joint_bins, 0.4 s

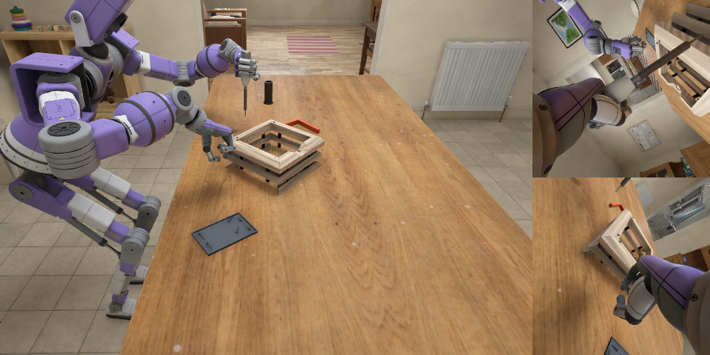R joints 118 68 -86 130 58 -64 18, 498 -205 107, 21 -28 -94, 73 68 -4, 3, tips 17 34 107, 18 60 107, 6 44 74, -10 40 66. L joints 85 44 -34 103 112 -41 -126, 617 70 285, 86 -50 -6, 50 87 -4, 0, tips 35 -64 103, 20 -37 69, 5 -36 68, -9 -32 64. Torso joints 305. Base. Camera 604 -1086 638, 2 83 -56, 100 -2 1

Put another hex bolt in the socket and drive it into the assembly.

111 154 133 91 150 148 155 8 128 128 128 128 128 128 128 128 128 128 128 128 148 120 108 116 95 143 150 0 127 127 127 128 128 128 128 128 128 128 128 128 129 128 128 128
